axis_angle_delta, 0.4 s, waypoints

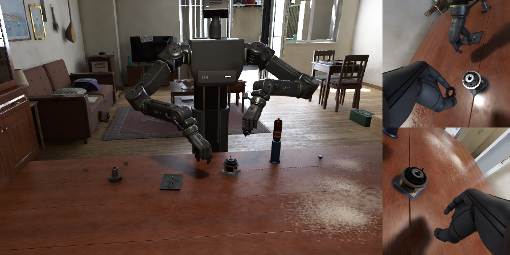R 529 -123 75, -1 0 -100, 65 76 -1, 20, tips 13 17 104, 12 62 105, 6 36 62, -9 34 56, -18 33 50. L 472 71 165, -1 0 -100, -74 67 1, 10, tips 13 -23 105, 13 -56 105, 5 -37 59, -8 -34 52, -18 -34 47. Base. Camera 1563 -251 582, -94 8 -33, 8 100 -1

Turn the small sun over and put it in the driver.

right position: 2.0 1.3 -1.2; rotation: -0.07 -0.86 0.51 0.5; gripper: 1.9; middle: 0.0 0.0 -0.1; ring: 0.0 0.0 0.0; little: 0.0 0.0 0.0
left position: 1.7 -5.9 -5.7; rotation: 0.11 -0.27 0.96 1.7; gripper: 0.0; thumb: 0.0 -0.3 -0.1; index: 0.0 0.2 0.0; middle: 0.0 0.0 0.0; ring: 0.0 0.0 0.0; little: 0.0 0.0 0.0
base: 0.0 0.0 0.0
